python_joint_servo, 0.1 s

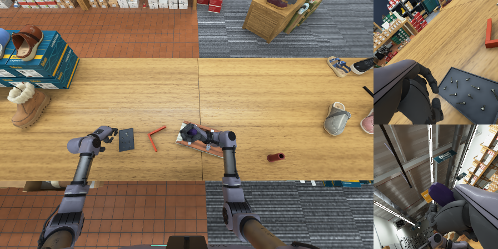R joints 2 -5 91 112 -86 -17, 369 33 1075, -53 83 20, 78 37 51, 0, tips 35 64 103, 21 39 66, 5 38 66, -11 34 63, -26 31 60. L joints -3 33 86 47 -49 -23, 453 454 823, 0 0 -100, -96 27 0, 1, tips 16 -35 108, 22 -58 109, 5 -44 74, -11 -40 66, -27 -38 59. Torso joints 558. Base. Head 0 69. Camera 216 0 1645, 36 0 -93, 0 -100 0
right.servo_j([0.032, -0.092, 1.597, 1.957, -1.503, -0.299])
right.gripper.move(0.000)
right.move_thumb(0.035, 0.064, 0.103)
right.move_index(0.021, 0.039, 0.066)
right.move_middle(0.005, 0.038, 0.066)
right.move_ring(-0.011, 0.034, 0.063)
right.move_little(-0.026, 0.031, 0.060)
left.servo_j([-0.050, 0.575, 1.509, 0.818, -0.860, -0.403])
left.gripper.move(0.001)
left.move_thumb(0.016, -0.035, 0.108)
left.move_index(0.022, -0.058, 0.109)
left.move_middle(0.005, -0.044, 0.074)
left.move_ring(-0.011, -0.040, 0.066)
left.move_little(-0.027, -0.038, 0.059)
torso.move(0.558)
base.move(0.000, 0.000, 0.000)
head.move(0.000, 1.200)

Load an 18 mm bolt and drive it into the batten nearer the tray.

right.servo_j([0.033, -0.091, 1.600, 1.954, -1.505, -0.300])
right.move_thumb(0.035, 0.065, 0.102)
right.move_index(0.022, 0.045, 0.058)
right.move_middle(0.005, 0.047, 0.058)
right.move_ring(-0.012, 0.041, 0.054)
right.move_little(-0.028, 0.040, 0.047)
left.servo_j([0.053, 0.514, 1.354, 0.884, -0.878, -0.627])
left.move_little(-0.027, -0.038, 0.060)
